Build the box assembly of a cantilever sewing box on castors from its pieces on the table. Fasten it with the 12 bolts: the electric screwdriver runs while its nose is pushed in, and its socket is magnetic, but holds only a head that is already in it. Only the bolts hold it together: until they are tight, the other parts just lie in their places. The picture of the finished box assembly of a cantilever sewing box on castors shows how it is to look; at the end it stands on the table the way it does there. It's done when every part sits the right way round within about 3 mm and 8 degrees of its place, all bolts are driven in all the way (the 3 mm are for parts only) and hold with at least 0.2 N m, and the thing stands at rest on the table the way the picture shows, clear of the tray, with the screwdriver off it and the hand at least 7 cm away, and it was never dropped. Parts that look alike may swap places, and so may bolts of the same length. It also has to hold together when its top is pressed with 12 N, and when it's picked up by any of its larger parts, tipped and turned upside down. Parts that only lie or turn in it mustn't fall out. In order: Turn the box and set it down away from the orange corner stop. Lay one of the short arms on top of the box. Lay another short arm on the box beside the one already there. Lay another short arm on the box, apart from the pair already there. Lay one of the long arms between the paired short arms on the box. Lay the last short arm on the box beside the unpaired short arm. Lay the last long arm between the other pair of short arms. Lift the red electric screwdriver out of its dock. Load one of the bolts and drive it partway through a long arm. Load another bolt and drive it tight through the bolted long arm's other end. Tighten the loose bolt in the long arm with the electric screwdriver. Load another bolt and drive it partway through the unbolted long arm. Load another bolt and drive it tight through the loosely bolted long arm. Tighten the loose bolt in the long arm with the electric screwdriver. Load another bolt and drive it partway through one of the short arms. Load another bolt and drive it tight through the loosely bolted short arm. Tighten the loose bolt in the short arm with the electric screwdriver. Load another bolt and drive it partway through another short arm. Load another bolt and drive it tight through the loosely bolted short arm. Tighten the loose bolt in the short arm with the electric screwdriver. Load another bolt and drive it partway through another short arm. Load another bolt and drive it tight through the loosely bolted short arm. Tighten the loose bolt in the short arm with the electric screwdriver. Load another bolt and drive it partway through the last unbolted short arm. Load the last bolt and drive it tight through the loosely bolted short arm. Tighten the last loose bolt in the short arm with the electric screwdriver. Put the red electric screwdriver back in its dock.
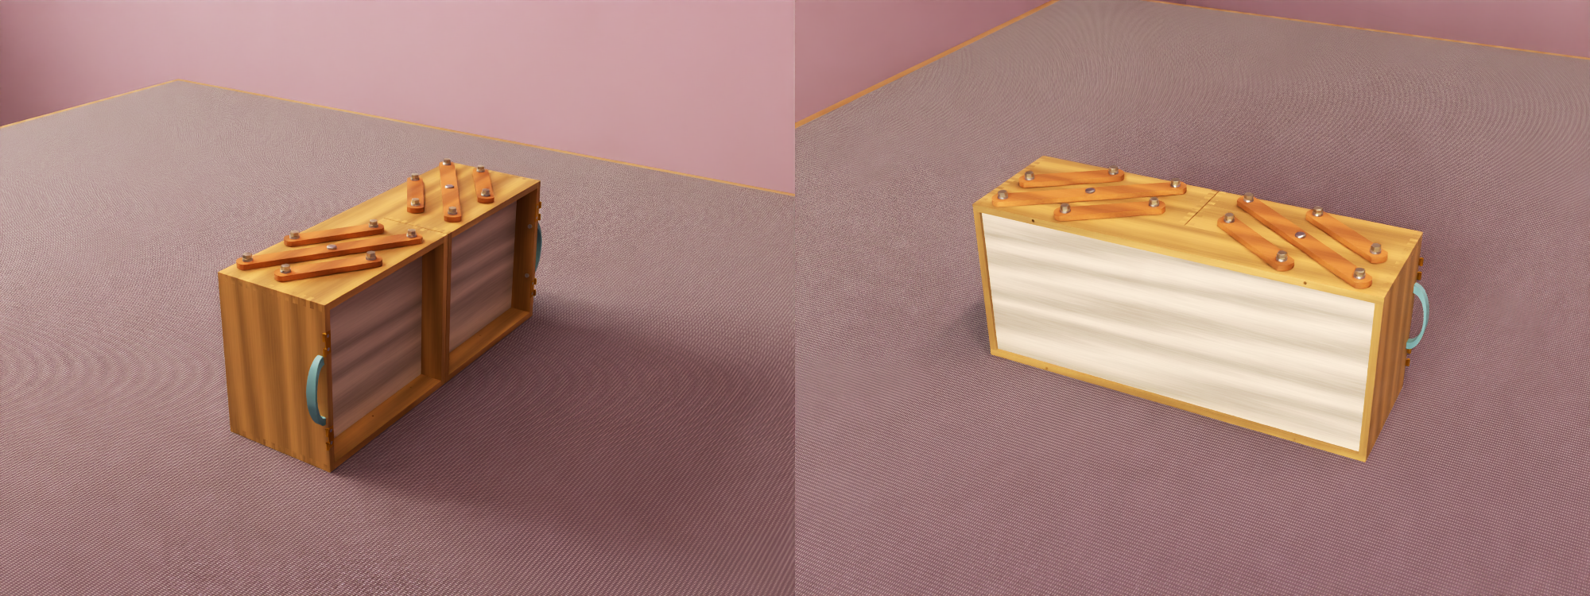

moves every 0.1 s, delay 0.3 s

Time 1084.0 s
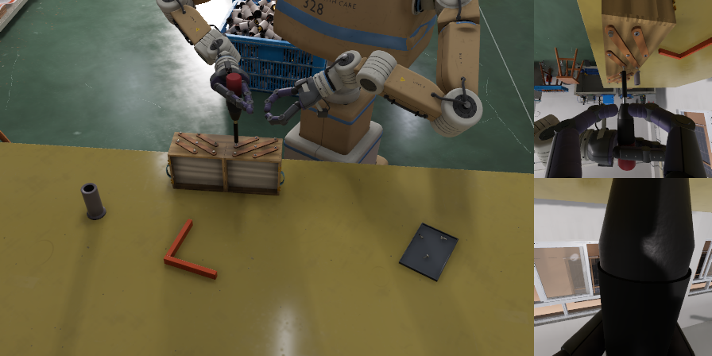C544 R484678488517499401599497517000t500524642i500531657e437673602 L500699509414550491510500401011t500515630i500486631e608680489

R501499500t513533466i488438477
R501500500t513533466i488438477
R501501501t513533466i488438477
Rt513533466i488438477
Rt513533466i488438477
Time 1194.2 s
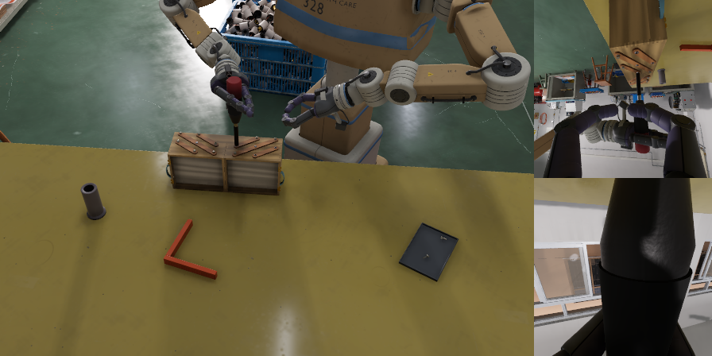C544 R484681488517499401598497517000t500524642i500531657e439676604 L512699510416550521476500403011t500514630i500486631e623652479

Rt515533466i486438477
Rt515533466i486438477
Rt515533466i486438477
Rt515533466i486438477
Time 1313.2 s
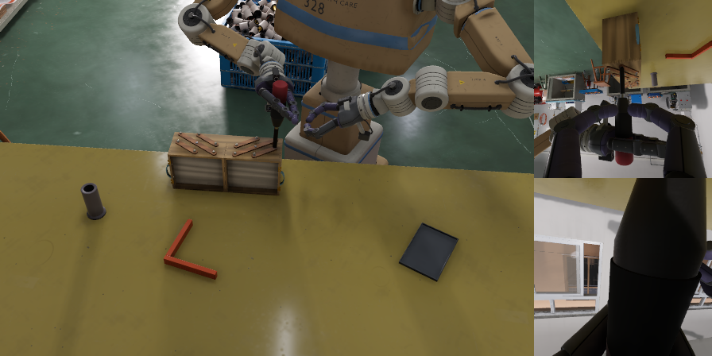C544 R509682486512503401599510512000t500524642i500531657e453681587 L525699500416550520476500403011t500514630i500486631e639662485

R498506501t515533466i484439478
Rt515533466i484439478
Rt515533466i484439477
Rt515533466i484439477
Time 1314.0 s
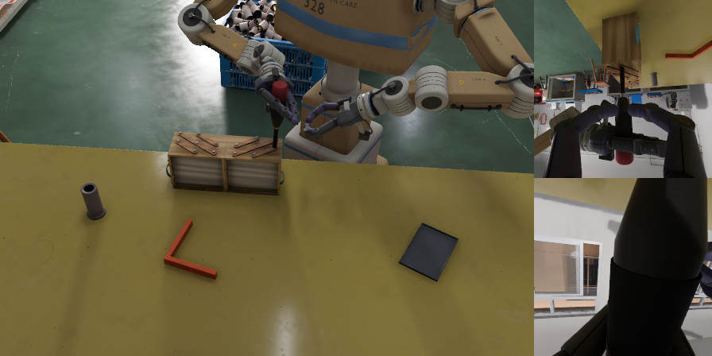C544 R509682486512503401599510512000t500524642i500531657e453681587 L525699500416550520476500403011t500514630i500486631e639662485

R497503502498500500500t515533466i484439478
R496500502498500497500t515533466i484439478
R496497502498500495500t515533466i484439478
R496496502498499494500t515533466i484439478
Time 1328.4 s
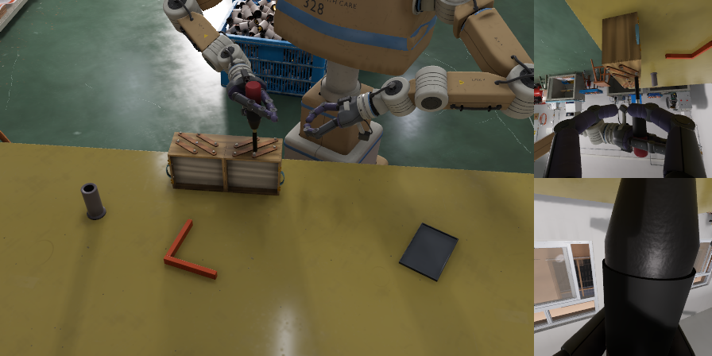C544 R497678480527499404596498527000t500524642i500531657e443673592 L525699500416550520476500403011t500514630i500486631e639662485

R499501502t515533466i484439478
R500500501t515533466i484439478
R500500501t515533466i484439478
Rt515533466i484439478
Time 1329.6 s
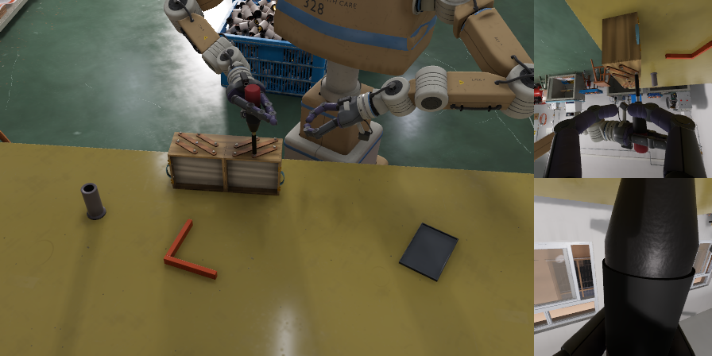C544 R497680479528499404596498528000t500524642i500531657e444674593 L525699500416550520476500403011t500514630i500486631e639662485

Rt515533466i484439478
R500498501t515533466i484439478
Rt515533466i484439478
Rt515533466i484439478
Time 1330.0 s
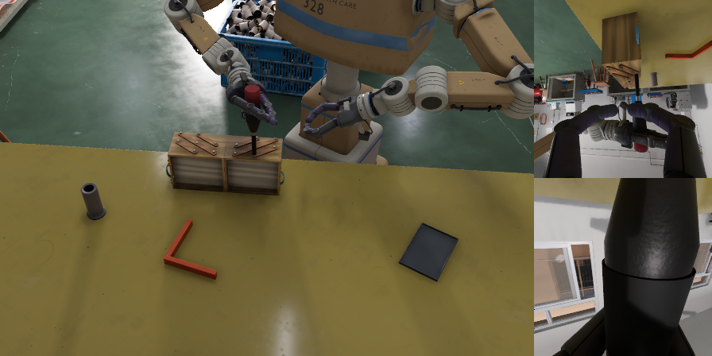C544 R497680479527499404596498527000t500524642i500531657e444674593 L525699500416550520476500403011t500514630i500486631e639662485

R500498502t515533466i484439478
Rt515533466i484439478
Rt515533466i484439478
Rt515533466i484439478
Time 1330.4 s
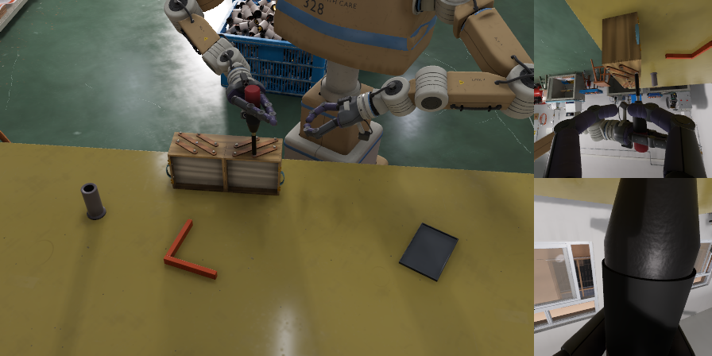C544 R497680479527499404596498527000t500524642i500531657e444674593 L525699500416550520476500403011t500514630i500486631e639662485

Rt515533466i484439478
Rt515533466i484439478
Rt515533466i484439478
Rt515533466i484439478
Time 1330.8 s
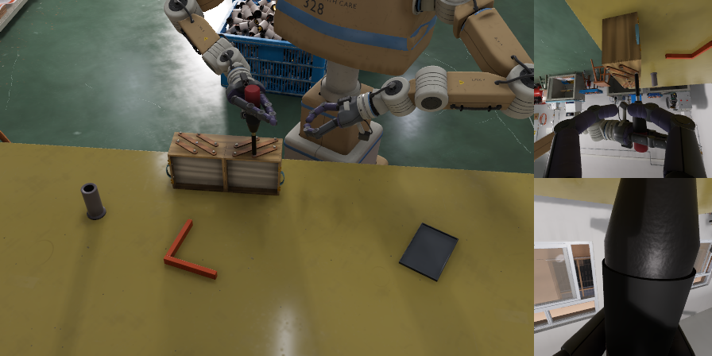C544 R496680479527499404596498527000t500524642i500531657e444674593 L525699500416550520476500403011t500514630i500486631e639662485

Rt515533466i484439478
Rt515533466i484439478
Rt515533466i484439478
Rt515533466i484439478
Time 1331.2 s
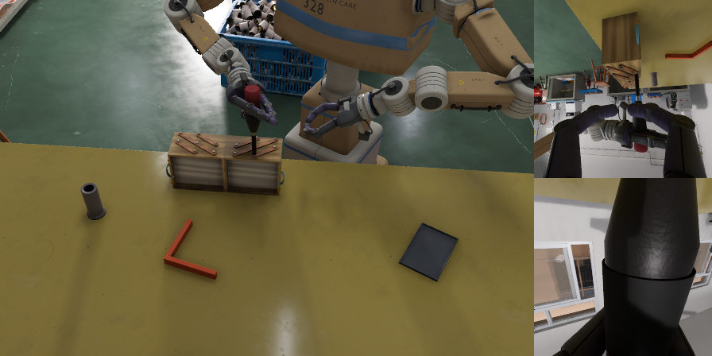C544 R496680479527499404596498527000t500524642i500531657e444674593 L525699500416550520476500403011t500514630i500486631e639662485

Rt515533466i484439478
Rt515533466i484439478
Rt515533466i484439478
Rt515533466i484439478
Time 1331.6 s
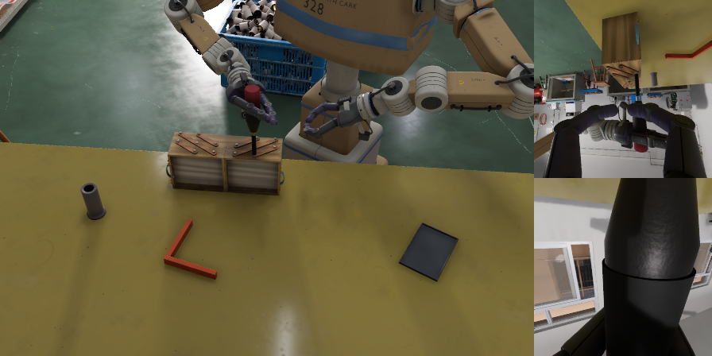C544 R496680479527499404596498527000t500524642i500531657e444674593 L525699500416550520476500403011t500514630i500486631e639662485

Rt515533466i484439478
Rt515533466i484439478
R500499501t515533466i484439478
R500500502500500500500t515533466i484439478
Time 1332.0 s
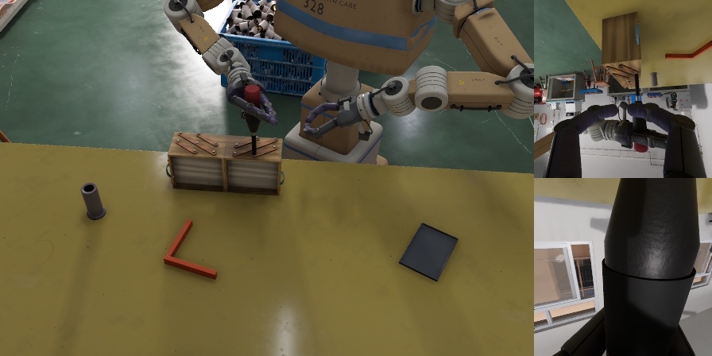C544 R496680479527499404596498527000t500524642i500531657e444674593 L525699500416550520476500403011t500514630i500486631e639662485

R501502502t515533466i484439478
R500503502499500500500t515533466i484439478
R500504501500500501500t515533466i484439478e501499498
R500505501501500501500t515533466i484439478
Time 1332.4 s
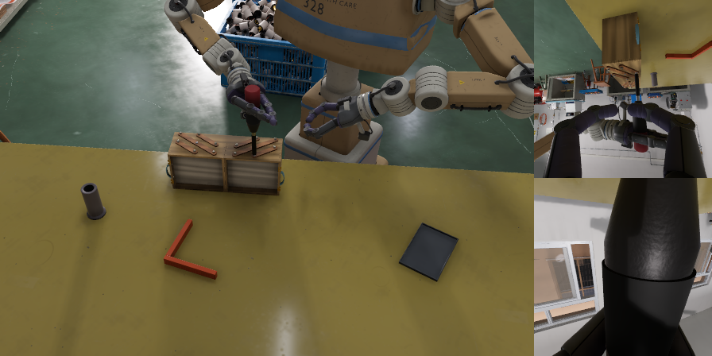C544 R497680479527498404596498527000t500524642i500531657e444675593 L525699500416550520476500403011t500514630i500486631e639662485

R500506500503500502500t515533466i484439478
R501509500505500503500t515533466i484439478
R501510500506500504500t515533466i484439478
R501510500506500504500t515533466i484439478
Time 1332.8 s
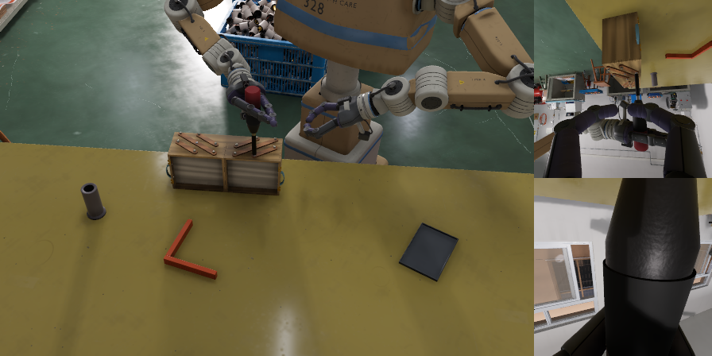C544 R497681479528500404596498528000t500524642i500531657e444674592 L525699500416550520476500403011t500514630i500486631e639662485

R500510501504500503500t515533466i484439478
R500509502502500502500t515533466i484439478
R499508502t515533466i484439478
Rt515533466i484439478
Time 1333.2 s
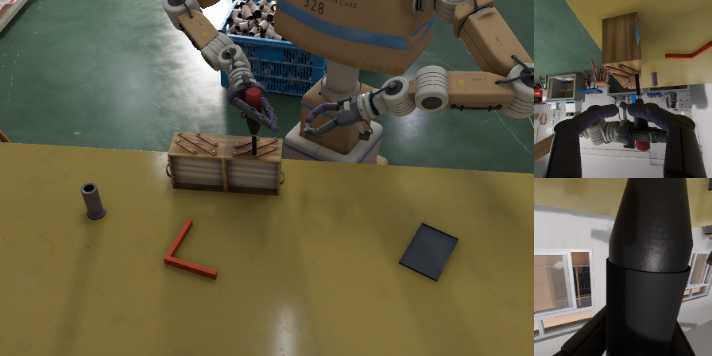C544 R497683478527509404596501528000t500524642i500531657e443671591 L525699500416550520476500403011t500514630i500486631e639662485

Rt515533466i484439478
R499507503t515533466i484439478
R499507503t515533466i484439478
Rt515533466i484439478
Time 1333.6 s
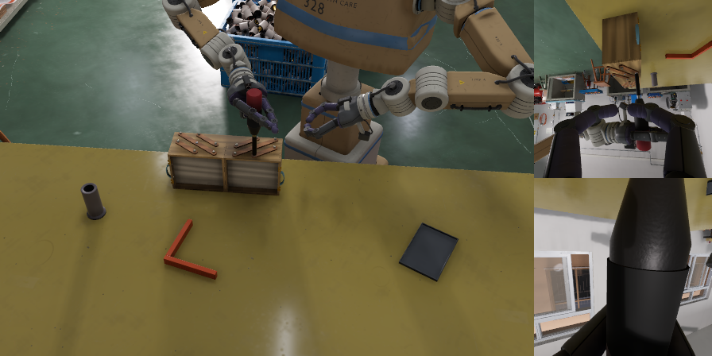C544 R497684478527511404596501528000t500524642i500531657e443670590 L525699500416550520476500403011t500514630i500486631e639662485

Rt515533466i484439478
R499507503t515533466i484439478
Rt515533466i484439478
Rt515533466i483439478
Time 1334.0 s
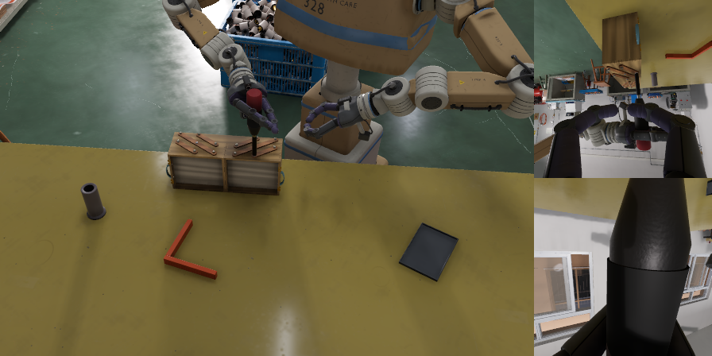C544 R497684478527511404596501528000t500524642i500531657e443670590 L525699500416550520476500403011t500514630i500486631e639662485

R498507502t515533466i483440478
Rt515533466i483439478
Rt515533466i483439478
Rt515533466i483439478
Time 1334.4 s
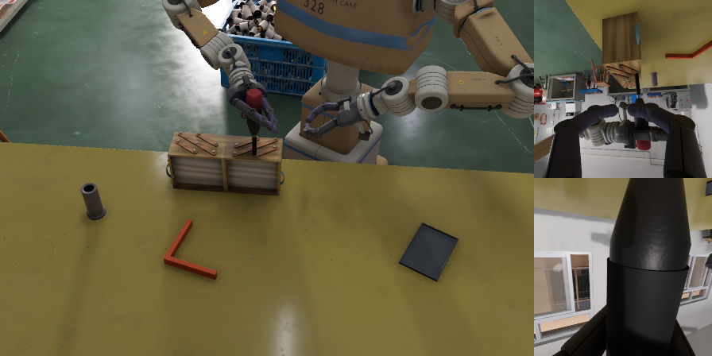C544 R497684478528511405596501528000t500524642i500531657e443670590 L525699500416550520476500403011t500514630i500486631e639662485

Rt515533466i483439478
Rt515533466i483439478
R499504503498500500500t515533466i483439478
R499501504497500499500t515533466i483439478
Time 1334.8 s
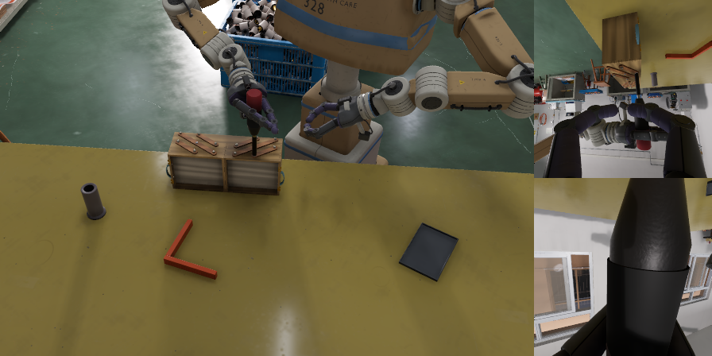C544 R497684478527511404596501528000t500524642i500531657e443670590 L525699500416550520476500403011t500514630i500486631e639662485

R499497504495500498500t515533466i483439478
R498493505494500497500t515533466i483439478
R498493505493500496500t515533466i483439478
R498495504493500497500t515533466i483439478
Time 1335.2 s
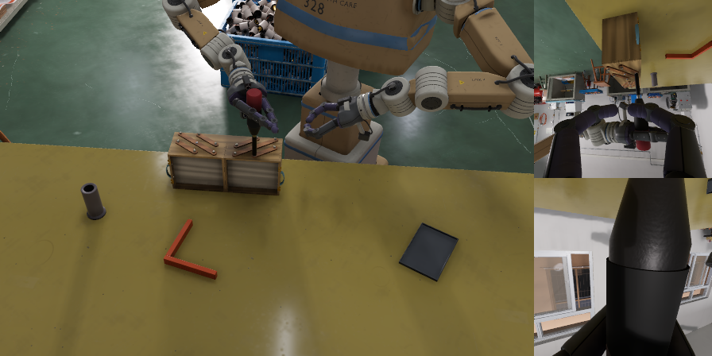C544 R497684478527509404596500528000t500524642i500531657e443670590 L525699500416550520476500403011t500514630i500486631e639662485

Rt515533466i483439478
R500498502498500499500t515533466i483439478
Rt515533466i483439478
Rt515533466i483439478
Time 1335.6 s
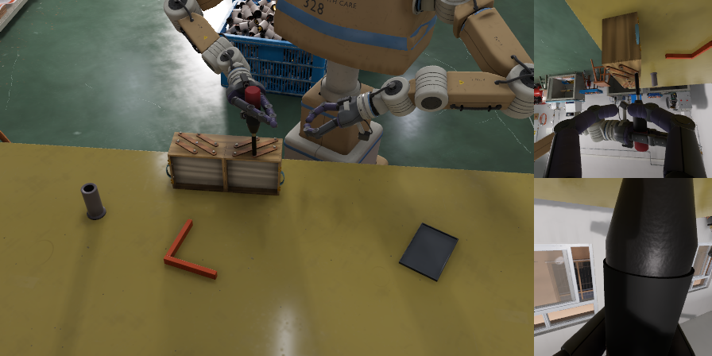C544 R497681479528501404596498528000t500524642i500531657e444673592 L525699500416550520476500403011t500514630i500486631e639662485

Rt515533466i483439478
Rt515533466i483439478
Rt515533466i483439478
Rt515533466i483439478
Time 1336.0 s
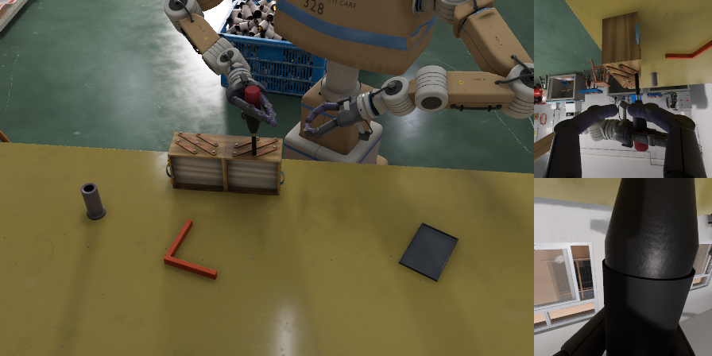C544 R497681479528500404596498528000t500524642i500531657e444674592 L525699500416550520476500403011t500514630i500486631e639662485

Rt515533466i483439478
Rt515533466i483439478
Rt515533466i483439478
Rt515533466i483439478
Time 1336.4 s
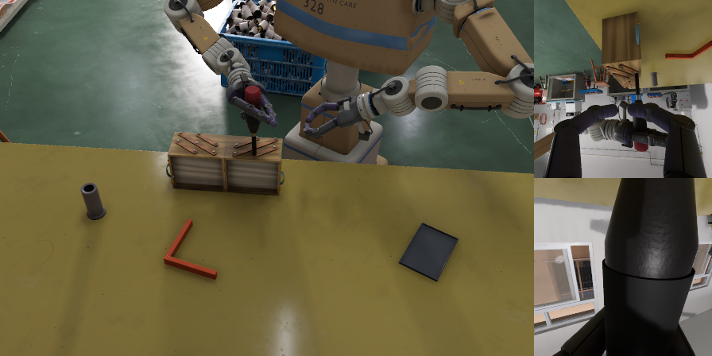C544 R497681479528500404596498528000t500524642i500531657e444674592 L525699500416550520476500403011t500514630i500486631e639662485

Rt515533466i483439478
Rt515533466i483439478
Rt515533466i483439478
Rt515533466i483439478
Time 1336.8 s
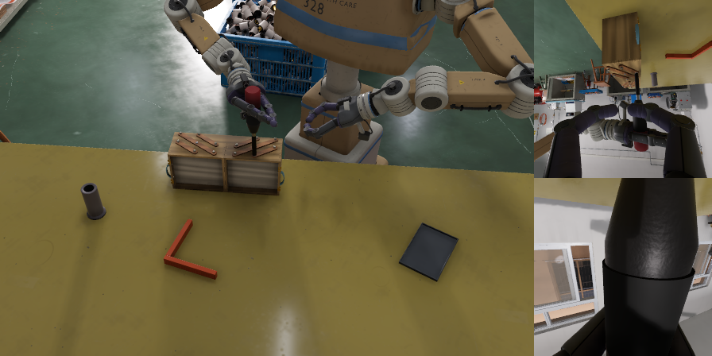C544 R497681479528500404596498528000t500524642i500531657e444674592 L525699500416550520476500403011t500514630i500486631e639662485

Rt515533466i483439478
Rt515533466i483439478
Rt515533466i483439478
Rt515533466i483440478
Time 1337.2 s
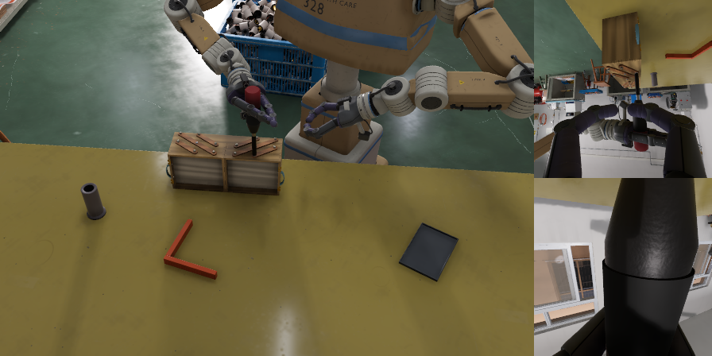C544 R497681479528500404596498528000t500524642i500531657e444674592 L525699500416550520476500403011t500514630i500486631e639662485

Rt515533466i483440478
Rt515533466i483439478
Rt515533466i483439478
Rt515533466i483439478
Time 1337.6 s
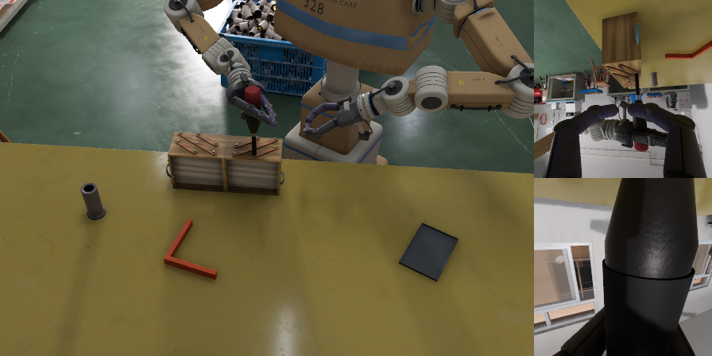C544 R497681479528500404596498528000t500524642i500531657e444674592 L525699500416550520476500403011t500514630i500486631e639662485

Rt515533466i483440478
Rt515533466i483440478
Rt515533466i483440478
Rt515533466i483440478
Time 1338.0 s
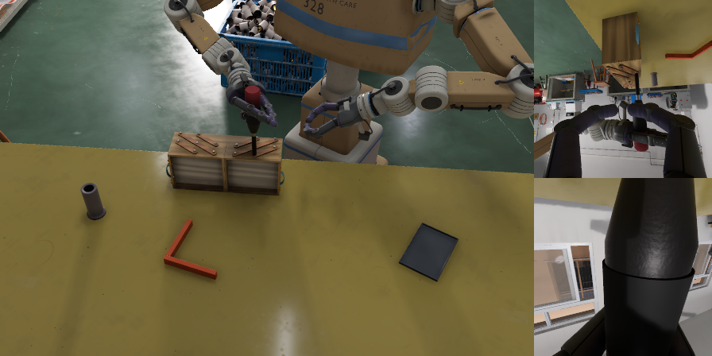C544 R497681479528500404596498528000t500524642i500531657e444674592 L525699500416550520476500403011t500514630i500486631e639662485

Rt515533466i483440478
Rt515533466i483440478
Rt515533466i483440478
Rt515533466i483440478
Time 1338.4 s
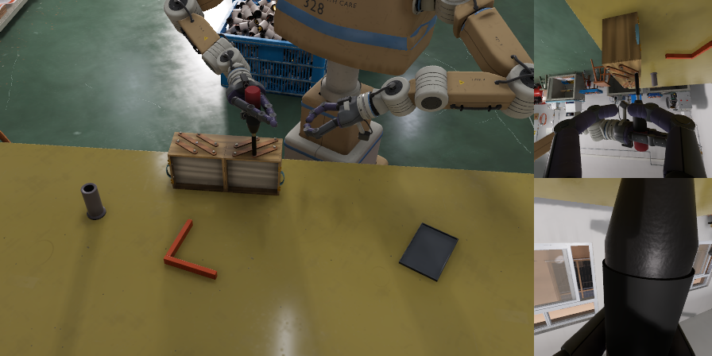C544 R497681479528500404596498528000t500524642i500531657e444674592 L525699500416550520476500403011t500514630i500486631e639662485

Rt515533466i483440478
Rt515533466i483440478
Rt515533466i483440478
Rt515533466i483440478
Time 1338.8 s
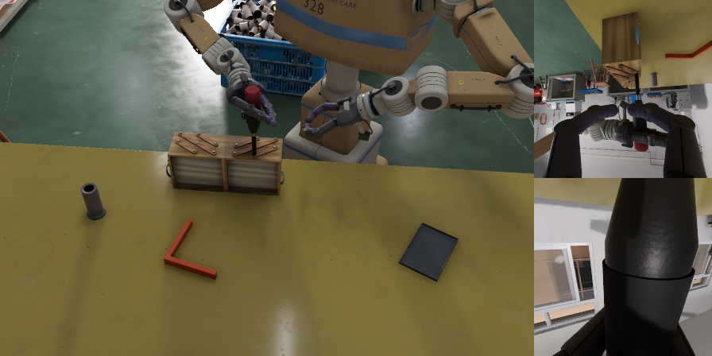C544 R497681479528500404596498528000t500524642i500531657e444674592 L525699500416550520476500403011t500514630i500486631e639662485

Rt515533466i483440478
Rt515533466i483440478
Rt515533466i483440478
Rt515533466i483440478
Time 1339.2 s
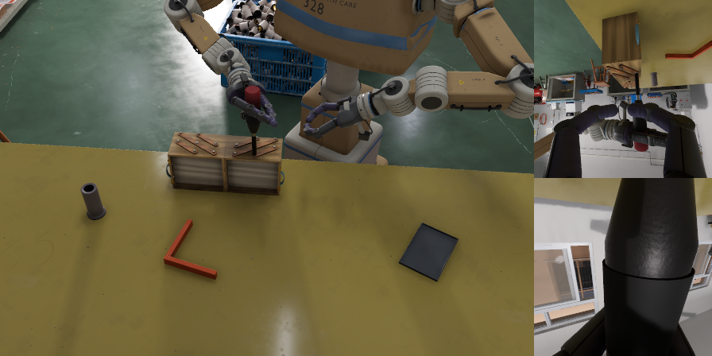C544 R497681479528500404596498528000t500524642i500531657e444674592 L525699500416550520476500403011t500514630i500486631e639662485

Rt515533466i483440478
Rt515533466i483440478
Rt515533466i483440478
Rt515533466i483440478
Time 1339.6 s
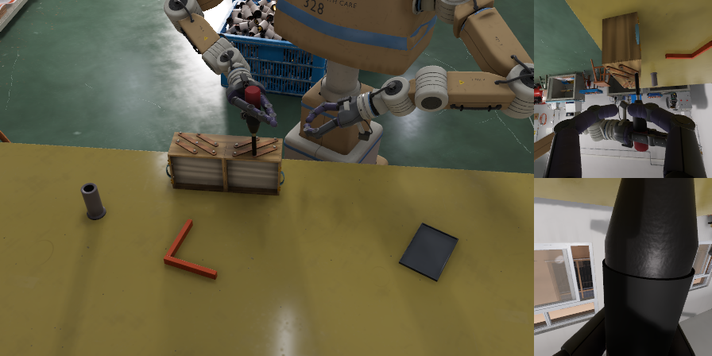C544 R497681479528500404596498528000t500524642i500531657e444674592 L525699500416550520476500403011t500514630i500486631e639662485

Rt515533466i483440478
Rt515533466i483440478
Rt515533466i483440478
Rt515533466i483440478
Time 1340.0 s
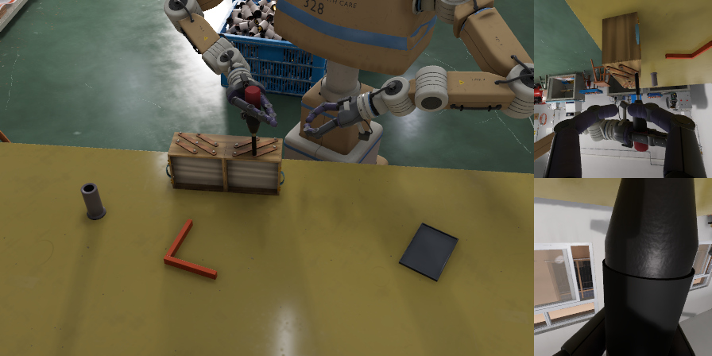C544 R497681479528500404596498528000t500524642i500531657e444674592 L525699500416550520476500403011t500514630i500486631e639662485

Rt515533466i483440478
Rt515533466i483440478
Rt515533466i483440478
Rt515533466i483440478
